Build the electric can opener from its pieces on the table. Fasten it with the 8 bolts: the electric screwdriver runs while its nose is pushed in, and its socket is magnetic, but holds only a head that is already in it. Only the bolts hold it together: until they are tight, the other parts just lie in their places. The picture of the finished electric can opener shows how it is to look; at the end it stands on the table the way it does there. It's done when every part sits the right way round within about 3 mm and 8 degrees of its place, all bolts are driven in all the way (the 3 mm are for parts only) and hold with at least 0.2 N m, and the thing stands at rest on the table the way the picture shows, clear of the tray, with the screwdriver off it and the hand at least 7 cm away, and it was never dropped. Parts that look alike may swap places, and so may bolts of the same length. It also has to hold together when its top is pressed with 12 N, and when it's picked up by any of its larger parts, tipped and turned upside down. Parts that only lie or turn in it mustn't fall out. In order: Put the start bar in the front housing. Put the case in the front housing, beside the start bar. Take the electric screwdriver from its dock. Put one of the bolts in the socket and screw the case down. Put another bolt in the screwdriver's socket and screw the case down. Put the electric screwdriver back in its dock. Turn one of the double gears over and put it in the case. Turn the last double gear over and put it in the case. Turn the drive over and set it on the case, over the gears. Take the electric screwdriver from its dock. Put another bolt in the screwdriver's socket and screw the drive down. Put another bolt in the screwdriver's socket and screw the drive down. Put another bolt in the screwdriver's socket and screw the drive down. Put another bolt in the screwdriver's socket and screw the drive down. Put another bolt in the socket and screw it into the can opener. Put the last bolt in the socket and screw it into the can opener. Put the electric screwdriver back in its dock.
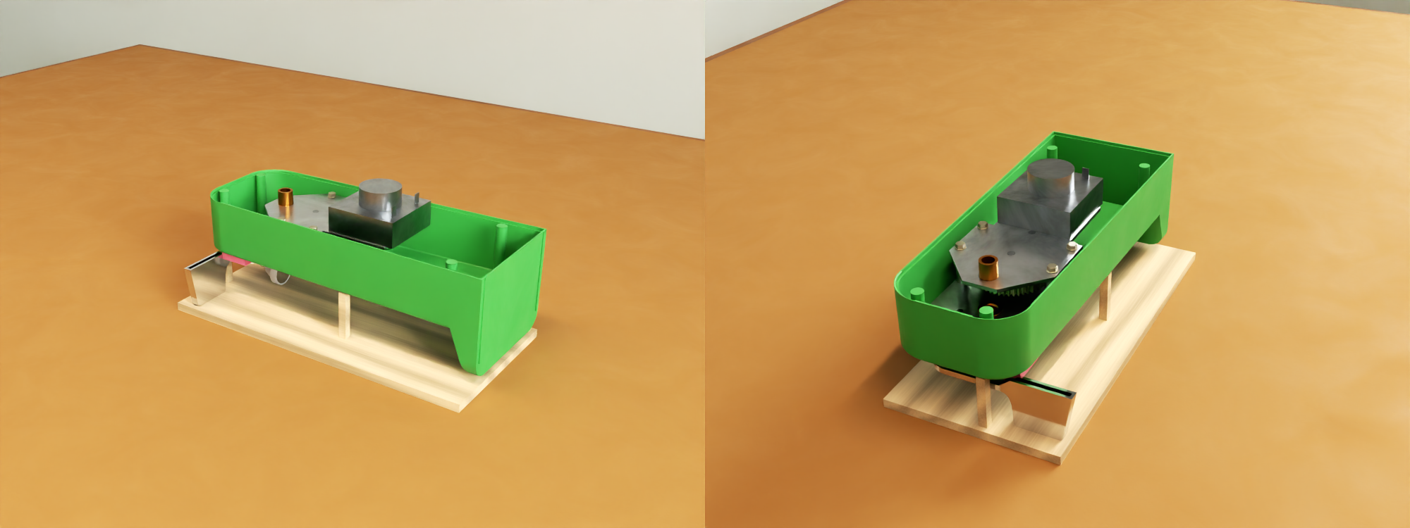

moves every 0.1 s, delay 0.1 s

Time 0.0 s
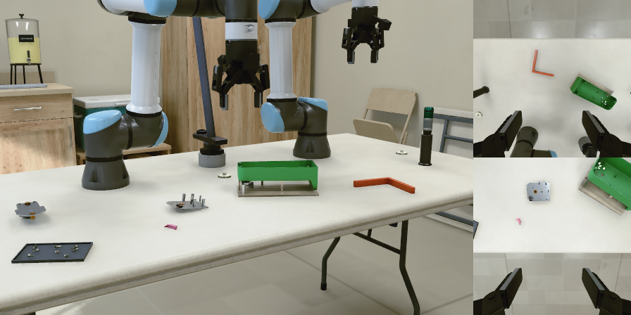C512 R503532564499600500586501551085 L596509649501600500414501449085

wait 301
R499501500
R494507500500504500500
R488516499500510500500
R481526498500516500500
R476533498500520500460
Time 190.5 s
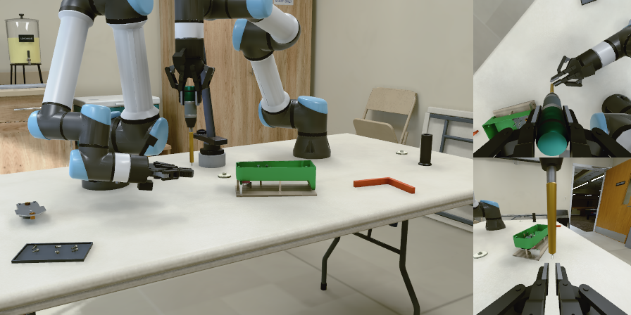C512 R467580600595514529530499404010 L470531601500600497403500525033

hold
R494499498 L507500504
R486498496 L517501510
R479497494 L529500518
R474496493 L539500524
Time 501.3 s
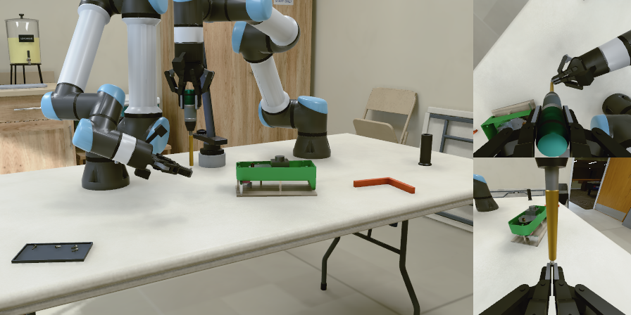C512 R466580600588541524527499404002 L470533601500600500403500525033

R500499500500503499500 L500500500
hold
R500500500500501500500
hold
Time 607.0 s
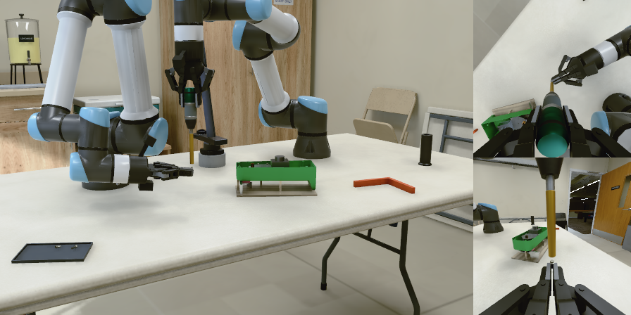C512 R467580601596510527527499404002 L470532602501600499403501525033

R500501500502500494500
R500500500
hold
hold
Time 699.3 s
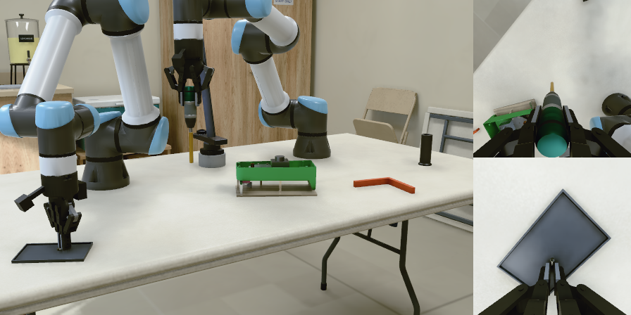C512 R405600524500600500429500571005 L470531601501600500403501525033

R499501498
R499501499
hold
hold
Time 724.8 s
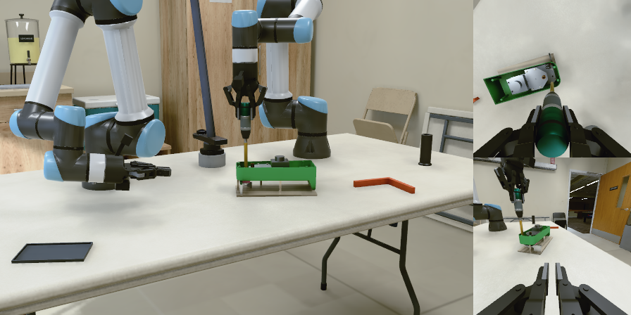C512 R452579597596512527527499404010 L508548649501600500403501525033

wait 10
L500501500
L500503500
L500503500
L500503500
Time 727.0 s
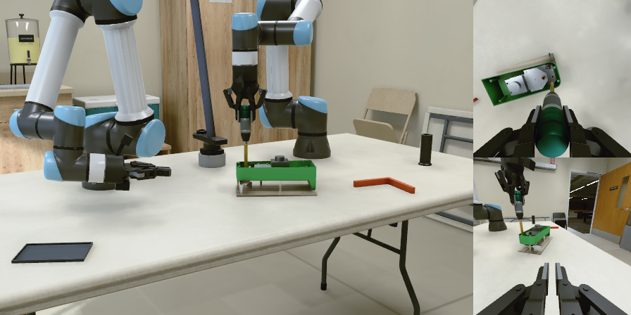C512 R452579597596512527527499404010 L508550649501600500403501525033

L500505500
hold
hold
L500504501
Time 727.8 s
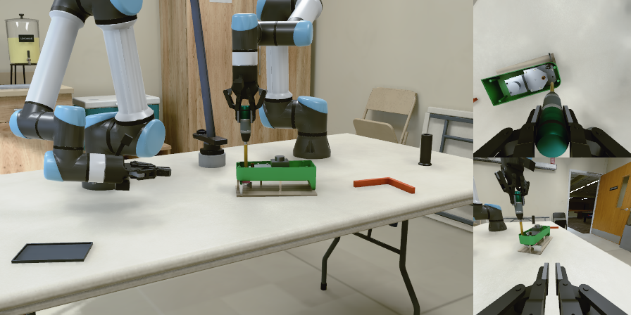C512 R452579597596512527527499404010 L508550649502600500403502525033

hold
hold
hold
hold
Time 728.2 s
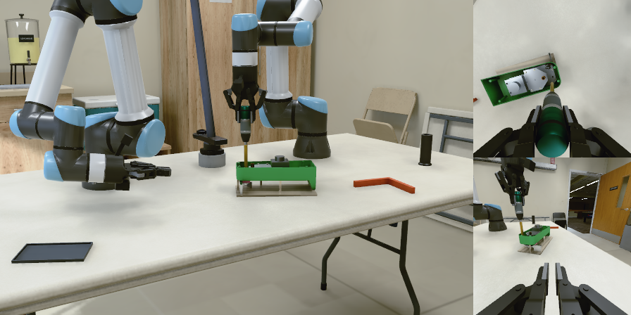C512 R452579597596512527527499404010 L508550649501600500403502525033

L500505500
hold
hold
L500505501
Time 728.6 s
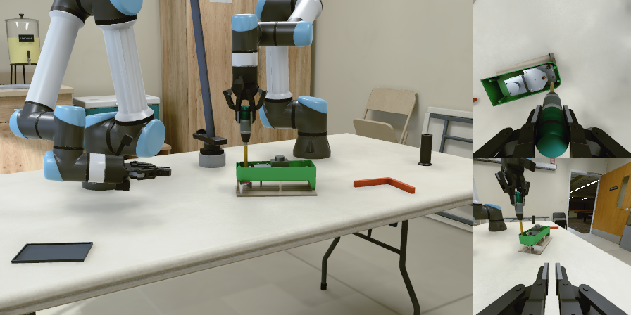C512 R452579597596512527527499404010 L508551649502600500403501525033

hold
hold
hold
hold
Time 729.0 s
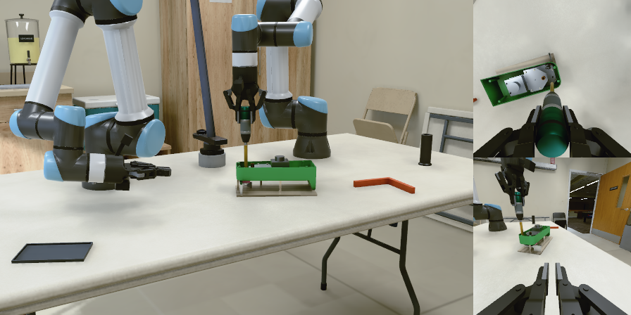C512 R452579597596512527527499404010 L508551649502600500403502525033

hold
hold
hold
hold
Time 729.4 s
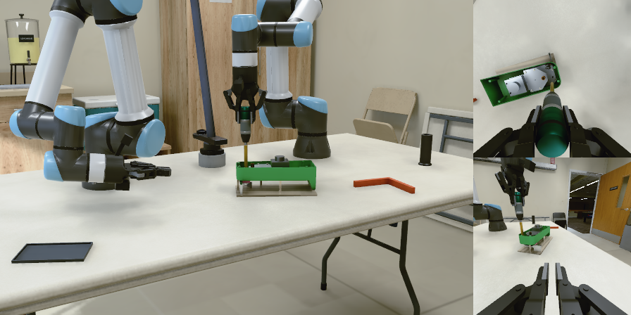C512 R452579597596512527527499404010 L508551649502600500403502525033

hold
hold
hold
hold
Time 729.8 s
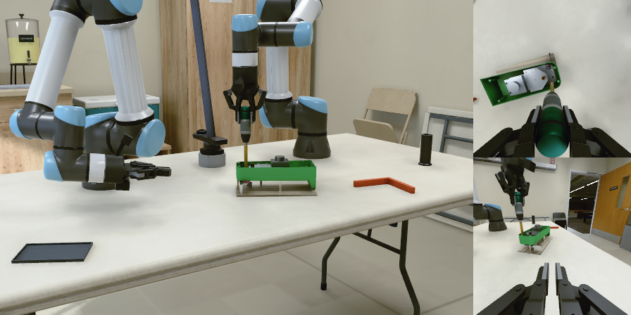C512 R452579597596512527527499404010 L508551649501600500403501525033

L500502501
L500499501
L500498501
hold
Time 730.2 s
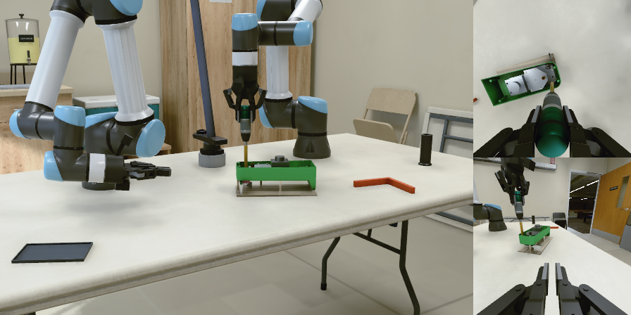C512 R452579597596512527527499404010 L508550649501600499403502525033

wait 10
L500500500
L500499500
L500498500
L500497500
L500495500
L500493500
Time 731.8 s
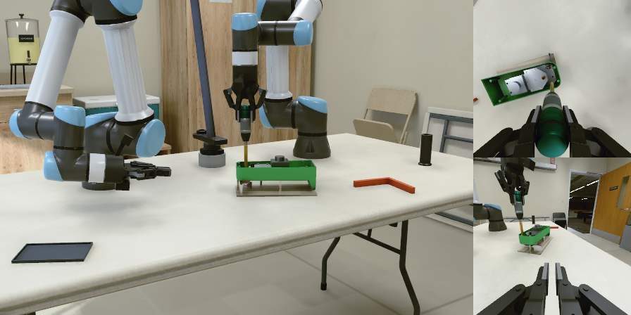C512 R452579597596512527527499404010 L508549649501600500403501525033

L500494500
hold
hold
L500499500
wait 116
L500497500
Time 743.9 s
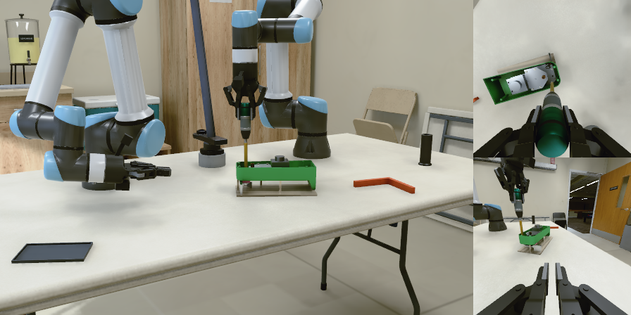C512 R452579597596512527527499404010 L508548649501600500403501525033

L500488500
L501477500
L503463501
L508457503500498500500
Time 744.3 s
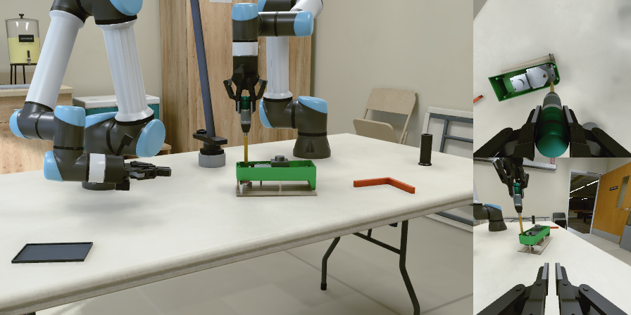C512 R452579597596512527527499404010 L509539650501600500403501525033

L523465510500493500500
L539482516501489500500
L546493518501487500500
L548497519500486499500
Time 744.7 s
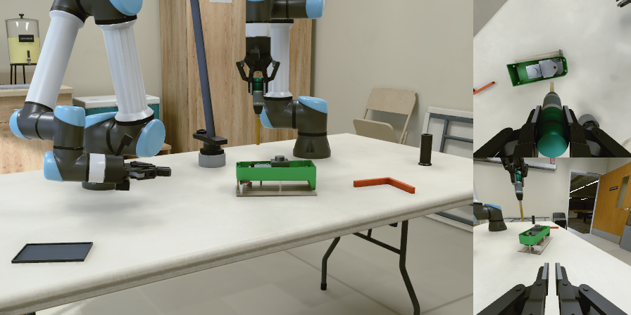C512 R452579597596511527527499404010 L523529656500600500401500511033

L548498521500486499500
L549498523500487499500
L549497522501487499500
L549496521501486499500
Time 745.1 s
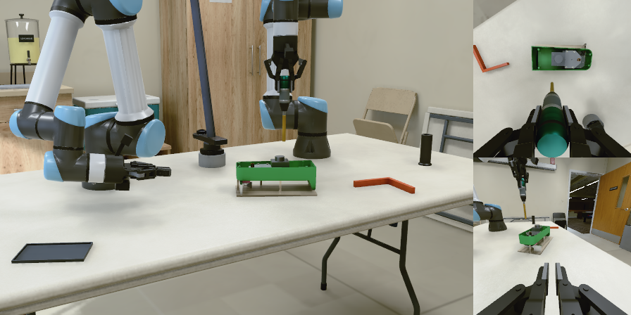C512 R452579597596511527527499404010 L544528665500600500400500491033

L549496520501486499500
L548497520500486499500
L548498521500486499500
L548499521500486499500
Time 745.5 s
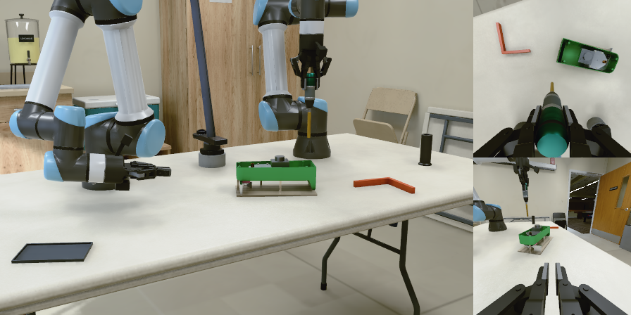C512 R452579597596511527527499404010 L565527675500600500405500470033

L548499521501486499500
L549498521501486499500
L549498520501487499500
L550499521501486499500
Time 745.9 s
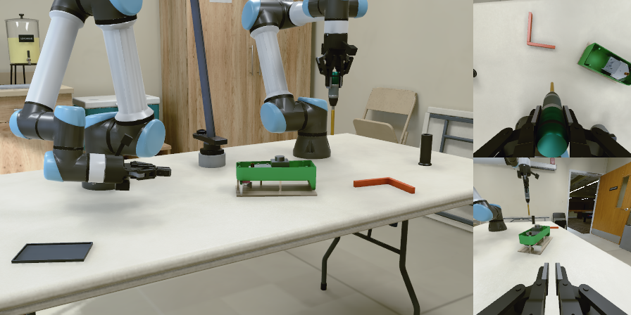C512 R452579597596511526527499404010 L587527684500600501413500451032

L549499521501486499500
L549498520501486499500
L547497520501487499500
L547497520500487499500
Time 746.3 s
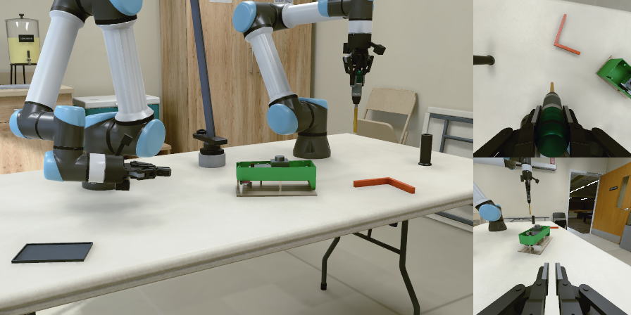C512 R452579597596511527527499404010 L607527694500600501425501434032

L549498521500486499500
L550499522501486499500
L550498522501486500500
L550497521501487500500
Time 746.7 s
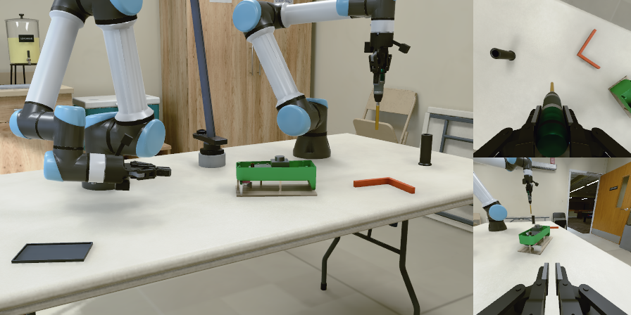C512 R452579597596512527527499404010 L628526703499600501440500420033

L550496521501486499500
L548497520501486499500
L548497520500486499500
L547498520500487499500
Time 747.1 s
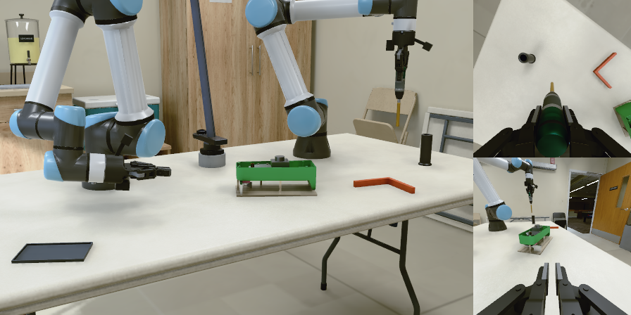C512 R452579597596512527527499404010 L649525713499600501458500409033

L547498519501487499500
L548499518501486500500
L544502517500487500500
L538505515500490499500
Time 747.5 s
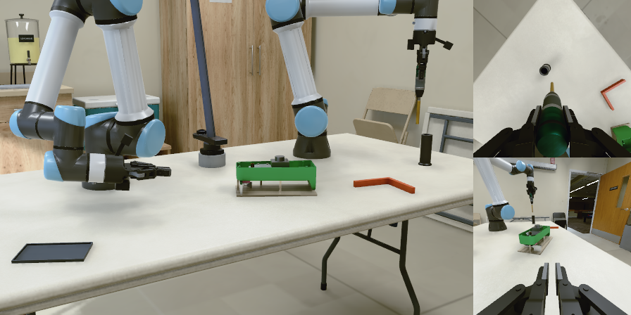C512 R452579597596512527527499404010 L669525721499600501477501403033

L524511509500494499500
L510516504
L501511502
L500503501
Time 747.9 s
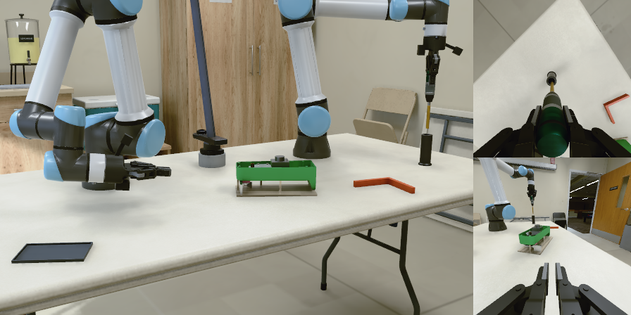C512 R452579597596512527527499404010 L676530724499600501483501402032

hold
hold
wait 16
L500503500
L500512499501499500500
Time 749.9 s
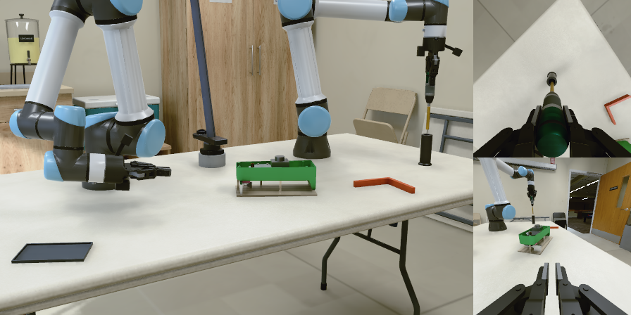C512 R452579597596512527527499404010 L676530724500600501483501402032

L500522499
L500531500
L500536500
L500538500
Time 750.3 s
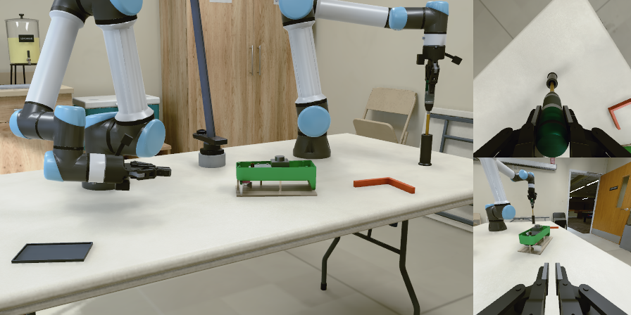C512 R452579597596512527527499404010 L676541724499600502484502401032

L500535500
L500529500
L499522500
L499515500
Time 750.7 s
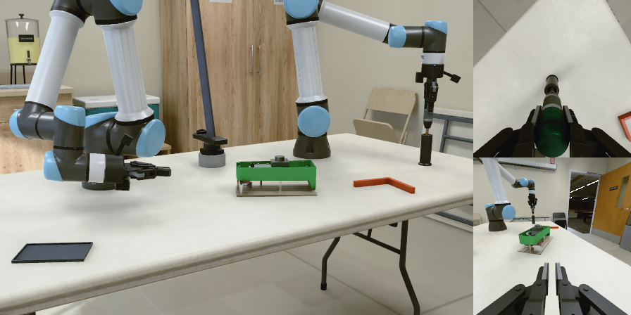C512 R452579597596512527527499404010 L676556724499600502484502401032

L500509500
L500507500
L500506501
hold
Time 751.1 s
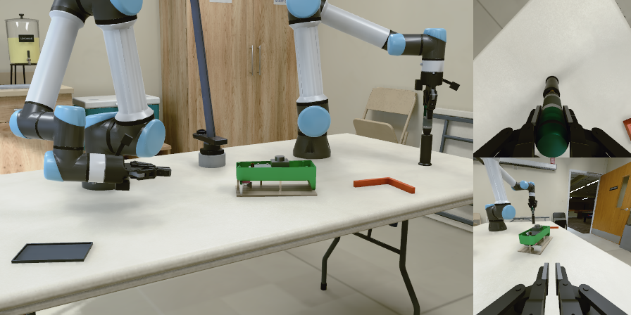C512 R452579597596512527527499404010 L676560724500600502483502401032

L499500500
hold
hold
hold
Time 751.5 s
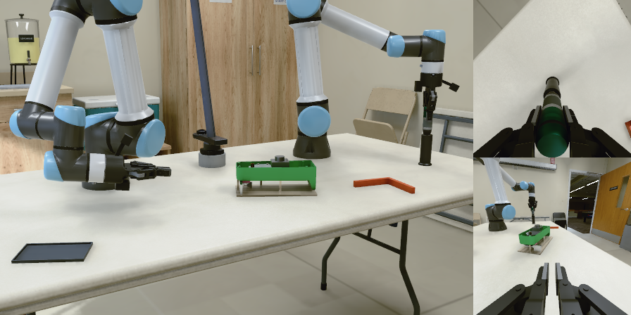C512 R452579597596512527527499404010 L676561724500600502483502401032

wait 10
L499501500500500501518
hold
hold
hold
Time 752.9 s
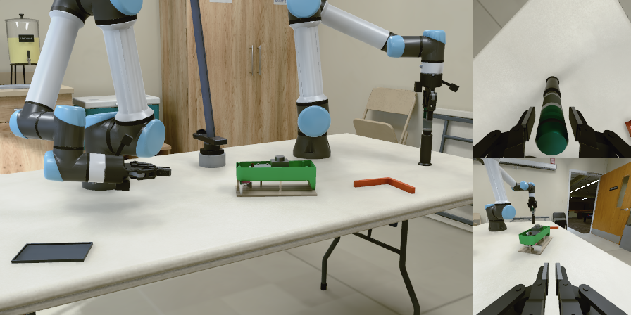C512 R452579597596512527527499404010 L676561724500600502483502401051

hold
hold
L500496499
L500486499
L500476499
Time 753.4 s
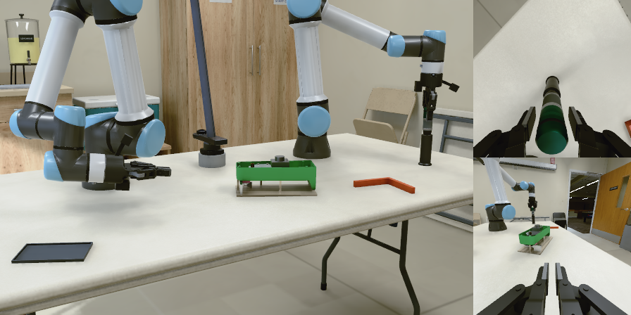C512 R452579597596512527527499404010 L676560724500600502483502401051

L500468499
L500461499
L500455500
L500450501
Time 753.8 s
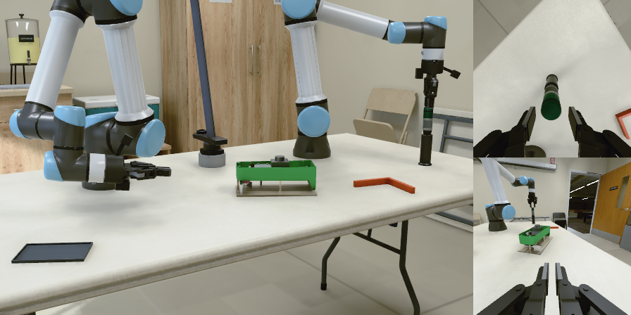C512 R452579597596512527527499404010 L675545724500600502483502401051

L500451500
L500455500
L500467500
L500479501
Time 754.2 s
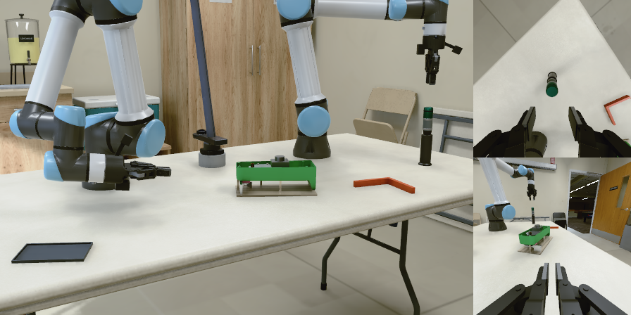C512 R452579597596512527527499404010 L675524724500600502483502401051

L500491501
hold
hold
L500500500
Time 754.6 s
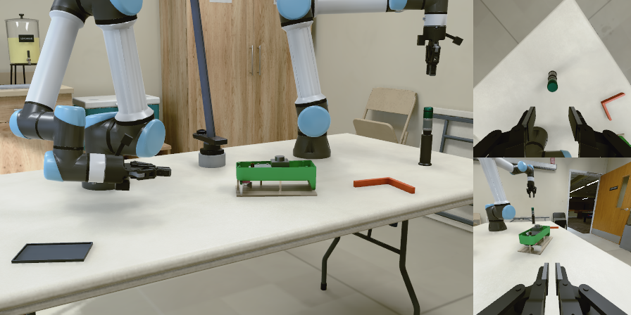C512 R452579597596512527527499404010 L675521724500600502483502401051

hold
hold
hold
hold
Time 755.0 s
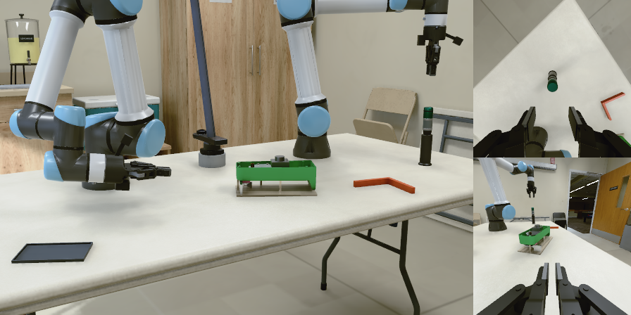C512 R452579597596512527527499404010 L675521724500600502483502401051

hold
hold
hold
hold
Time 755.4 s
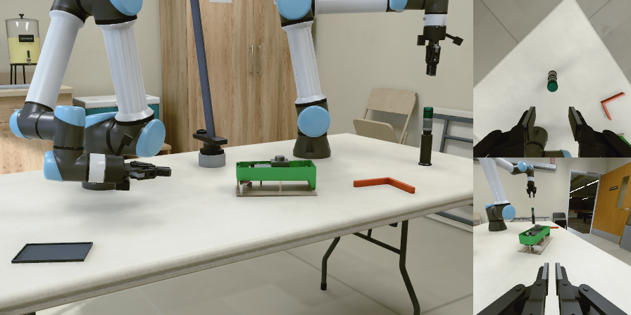C512 R452579597596512527527499404010 L675521724500600502483502401051

done
